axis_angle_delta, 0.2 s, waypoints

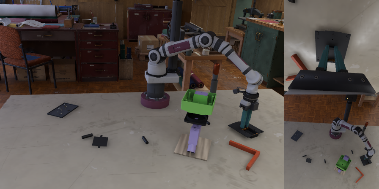R 347 382 33, 0 0 -100, -36 93 0, 17. Camera 1390 -289 674, -91 14 -40, 14 99 3

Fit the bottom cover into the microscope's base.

position: 0.0 0.0 0.8; gripper: 0.9
